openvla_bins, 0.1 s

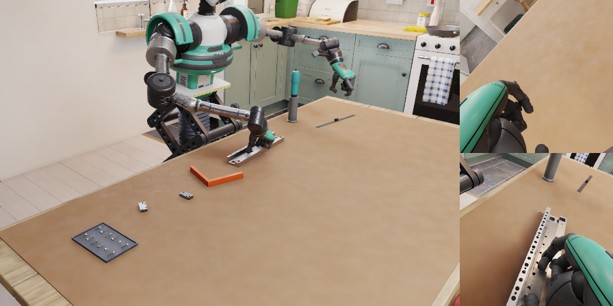R 89 -12 1613, -26 75 60, 62 -35 71, 21, tips 17 21 107, 17 70 108, 6 45 63, -10 43 56, -21 42 51. L 468 -244 1829, -1 91 40, -56 -34 75, 29, tips 16 -17 107, 16 -77 108, 7 -44 74, -10 -40 66, -21 -39 60. Base. Camera 658, 1 -91 -41

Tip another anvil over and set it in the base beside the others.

128 128 128 128 128 128 17 128 126 129 128 131 130 128 128 128 128 128 128 128 128 128 128 128 128 128 128 128 76 128 128 128 128 128 128 128 128 128 128 128 128 128 128 128 128 128 128
